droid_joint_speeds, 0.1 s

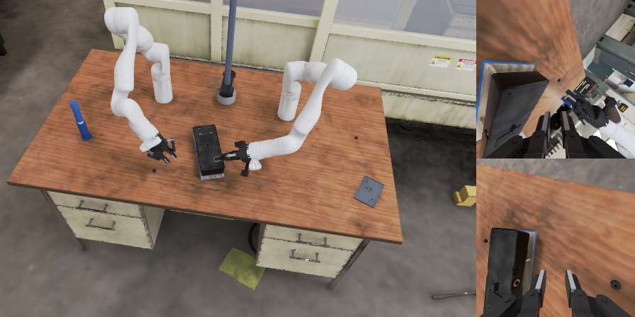R joints -4 39 -8 98 -33 47 45, 534 -167 872, -1 48 -88, 40 -80 -44, 27. L joints -22 54 -35 102 -55 43 6, 529 56 909, 2 -88 -48, 63 -36 69, 15. Camera 1488 197 2151, -62 -4 -79, -14 99 5

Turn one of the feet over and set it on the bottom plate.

[0.57, 0.01, 0.49, 0.01, 0.83, -0.21, -0.25, 0.65, -0.03, -0.05, -0.17, 0.05, 0.30, -0.26, 0.89, 0.90]
